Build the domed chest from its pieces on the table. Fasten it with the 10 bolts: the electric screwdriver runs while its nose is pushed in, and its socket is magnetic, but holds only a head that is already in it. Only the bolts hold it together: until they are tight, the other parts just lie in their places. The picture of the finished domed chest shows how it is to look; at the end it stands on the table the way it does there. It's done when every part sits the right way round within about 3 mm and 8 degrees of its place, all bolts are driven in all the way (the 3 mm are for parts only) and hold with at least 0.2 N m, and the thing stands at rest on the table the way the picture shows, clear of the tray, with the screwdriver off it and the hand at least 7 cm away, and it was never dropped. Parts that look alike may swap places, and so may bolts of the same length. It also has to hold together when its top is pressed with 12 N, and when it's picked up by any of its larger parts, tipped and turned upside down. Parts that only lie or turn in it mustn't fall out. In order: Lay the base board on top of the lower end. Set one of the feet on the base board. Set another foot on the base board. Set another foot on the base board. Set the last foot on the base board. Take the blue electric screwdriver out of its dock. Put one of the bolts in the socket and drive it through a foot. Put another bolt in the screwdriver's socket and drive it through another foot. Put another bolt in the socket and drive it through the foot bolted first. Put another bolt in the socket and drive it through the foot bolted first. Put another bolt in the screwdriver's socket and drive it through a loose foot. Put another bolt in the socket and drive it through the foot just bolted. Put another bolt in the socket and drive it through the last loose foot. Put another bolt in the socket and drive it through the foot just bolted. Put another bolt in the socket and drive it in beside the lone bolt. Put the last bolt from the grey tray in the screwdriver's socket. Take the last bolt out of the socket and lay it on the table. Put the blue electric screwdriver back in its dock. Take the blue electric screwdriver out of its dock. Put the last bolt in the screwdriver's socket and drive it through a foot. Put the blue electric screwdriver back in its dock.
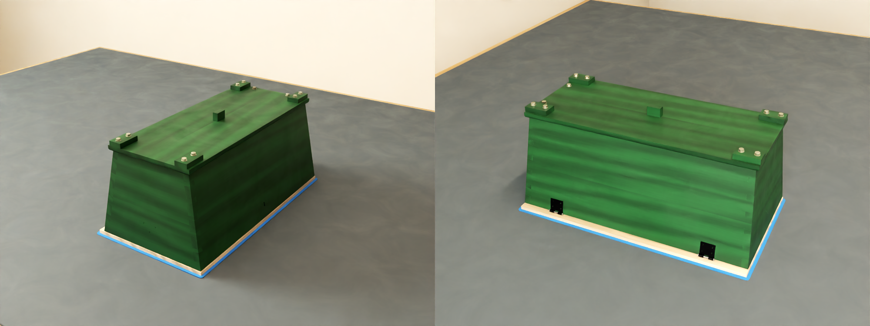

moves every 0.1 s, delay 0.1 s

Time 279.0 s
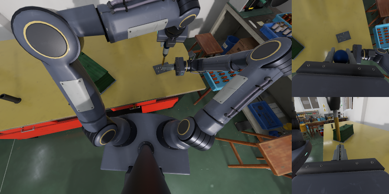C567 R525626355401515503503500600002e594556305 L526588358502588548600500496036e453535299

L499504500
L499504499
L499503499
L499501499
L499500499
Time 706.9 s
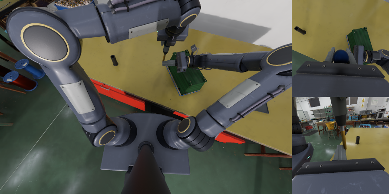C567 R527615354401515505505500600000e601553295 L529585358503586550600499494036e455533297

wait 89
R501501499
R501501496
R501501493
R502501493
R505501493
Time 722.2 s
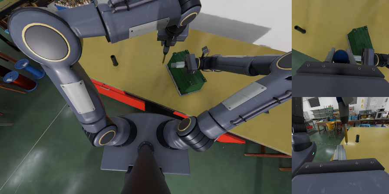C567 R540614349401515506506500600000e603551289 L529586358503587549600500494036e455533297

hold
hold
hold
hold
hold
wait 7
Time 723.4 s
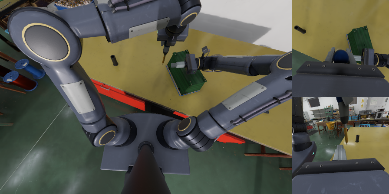C567 R540614349401515506506500600000e603551289 L529586358503587549600500494036e455533297

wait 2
B500499496
B500496486
B499492472
B499489459
B498486447
B498483438
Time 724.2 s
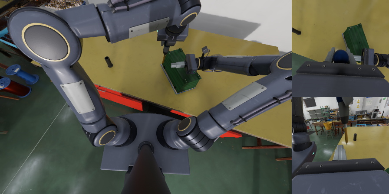C567 R542613352401515506507500600000e605550291 L531585361504587549600500493036e457533300

B498481432
B498480428
B497480426
B497480427
B498481430
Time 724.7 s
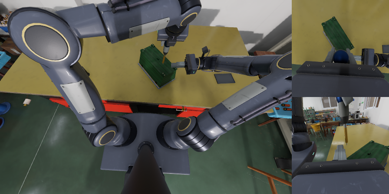C567 R544615348402515508509500600000e606552286 L534587357504587549600500491036e459534298

B498483437
B498485443
B499488454
B499491465
B499494480
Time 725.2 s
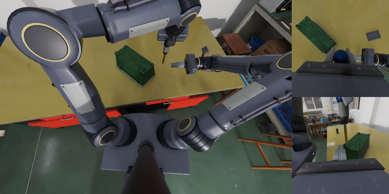C567 R541615348401515507507500600000e603552287 L530587357504587549600500493036e456534297

hold
hold
hold
hold
hold
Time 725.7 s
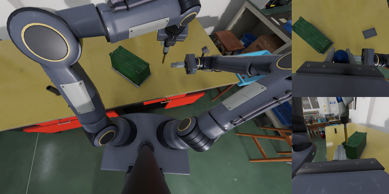C567 R540619346401515505505500600000e604556287 L529591355503587549600500495036e456538293

hold
hold
hold
hold
hold
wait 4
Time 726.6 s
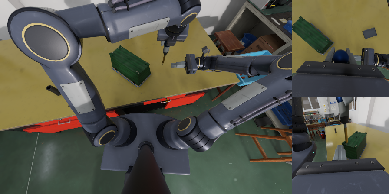C567 R540619346401515505505500600000e604556287 L529591355503587549600500495036e456538293

hold
R499499499500500500514
R499502500500500500510 L499498498499500500500
R499505501 L499498496498500500500
R499511504 L499498496497500500500
R499516507 L499499496497500500500
R496516508 L499499497498500500500
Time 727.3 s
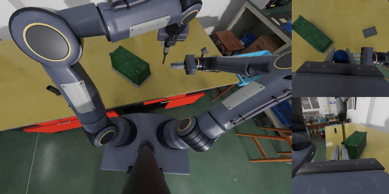C567 R540622347401515505505500600010e605558289 L529590354503589546600500495036e457538294

R492514506
R487510503
R482505501
R480502501
R481502500
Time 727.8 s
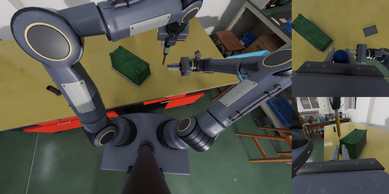C567 R535629351401515505505500600010e605563295 L529591354502590545600500495036e457538294

R485501499
R489500499
R494500499
R497500499
hold
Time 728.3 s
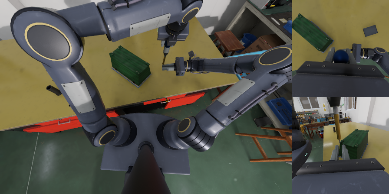C567 R528629351401515505505500600010e604563297 L529591354502589545600500495036e457538294

hold
hold
hold
hold
hold
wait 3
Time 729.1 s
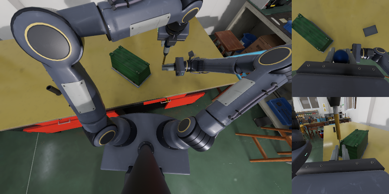C567 R528629351401515505505500600010e604563297 L529591354502589545600500495036e457538294

hold
hold
hold
hold
hold
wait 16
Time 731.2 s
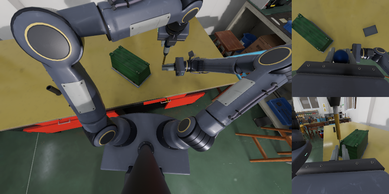C567 R528629351401515505505500600010e604563297 L529591354502589545600500495036e457538294

hold
hold
hold
hold
hold
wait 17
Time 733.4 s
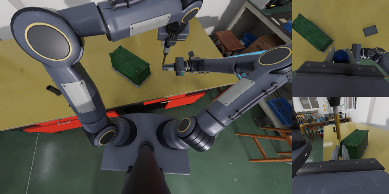C567 R528629351401515505505500600010e604563297 L529591354502589545600500495036e457538294

hold
hold
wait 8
L499499499
L499500499
L499501499
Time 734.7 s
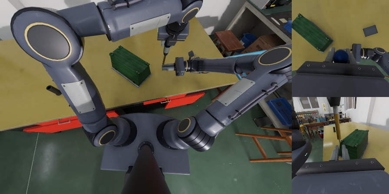C567 R528629351401515505505500600010e604563297 L529591354503589545600500495036e457538294

L499503499
L499504499
L498504498
L498504498
L499504499
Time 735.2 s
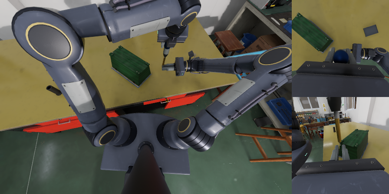C567 R528629351401515505505500600010e604563297 L529593354503590545600500495036e457538294

L500504500
L499503500
R499499499500500500490
hold
L499499498
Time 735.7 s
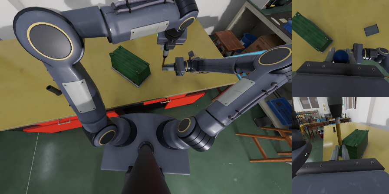C567 R528629351401515505505500600010e604563297 L529595354503590545600500495036e457539295

hold
hold
hold
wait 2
L499498499
hold
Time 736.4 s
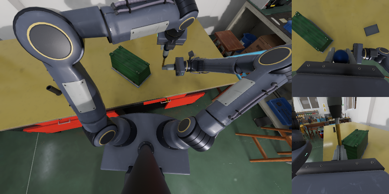C567 R528629351401515505505500600001e604563297 L529596354502590544600500495036e457539295

hold
hold
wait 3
L499497499
L499495499
L499494498
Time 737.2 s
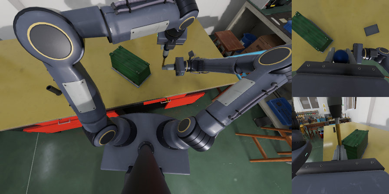C567 R528629351401515505505500600001e604563297 L529595354502590544600500495036e457539295

L499491498
L499490498
L499492499
L499493499
L499494499
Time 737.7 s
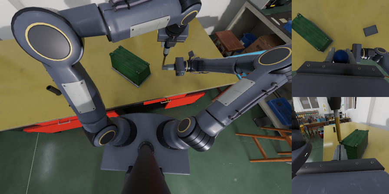C567 R528629351401515505505500600002e604563297 L529592354503589545600500495036e457538294

hold
L499498499
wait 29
L496497499
L492495501500501500500
L483495506499504500500
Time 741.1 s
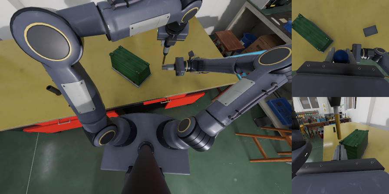C567 R528629351401515505505500600002e604563297 L528590354503590545600500495036e457538294

L474496511499506500500
L465499516499507500500
L459503518499508500500
L455506520500509500500
L456507520500509500500
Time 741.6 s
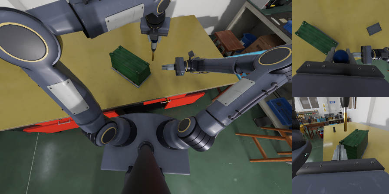C567 R528629351401515505505500600002e604563297 L511591362508590542598500482036e445538292

L455507521499509500500
L455507521500509500500
L455507521500509500500
L456507521500509501500
L457506522500509501500
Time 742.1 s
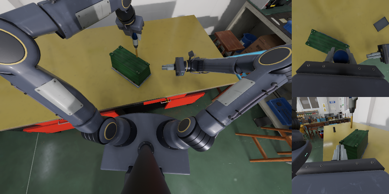C567 R528629351401515505505500600002e604563297 L487596375515591540594500465036e432539289

L455507522501509500500e481509506
L456506520501509500500
L456506519500509500500
L457506519500510500500
L459507519501509500500
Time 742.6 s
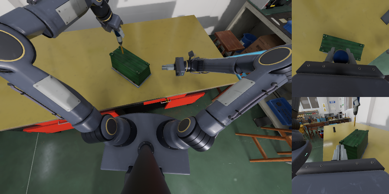C567 R528629351401515505505500600002e604563297 L463600386521591537586500449036e423543292

L459508519501509500500
L460510519501509500500
L466512516501507499500
L474515511501505500500
L484513506501503500500
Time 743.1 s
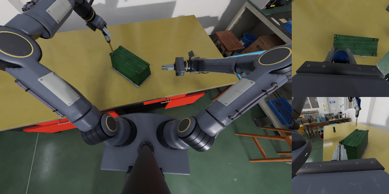C567 R527626353401515505505500600002e603560299 L442603399527590534577500436036e414548302

L493509502
L498504500
hold
hold
L500498499500501500500
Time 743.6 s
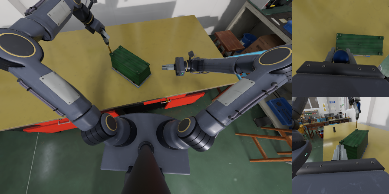C567 R527626353401515505505500600002e603560299 L439607401528590534576501435036e412550304

hold
hold
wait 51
L500499498
L500500498
L500502498
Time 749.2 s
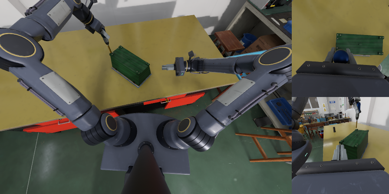C567 R527626353401515505505500600002e603560299 L439607401528590533575501434036e412551304

L500504498
L500505499
L500505499
L501503499
L501501500
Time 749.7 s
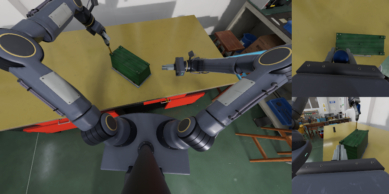C567 R527626353401515505505500600002e603560299 L439610401528590533575501434036e412551304

L501500500
hold
hold
hold
L500500498
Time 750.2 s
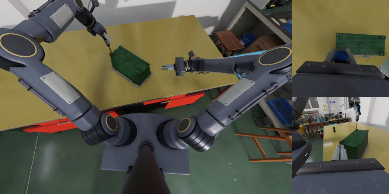C567 R527626353401515505505500600002e603560299 L439611401528590533575501434036e412551304

L501500498
hold
L501500500
L500501500
hold
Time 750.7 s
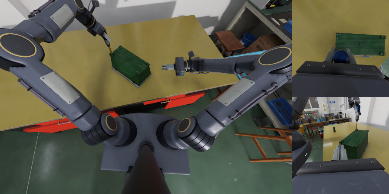C567 R527626353401515505505500600002e603560299 L439611401528590533575501434036e412551304

hold
L500502499
hold
hold
hold
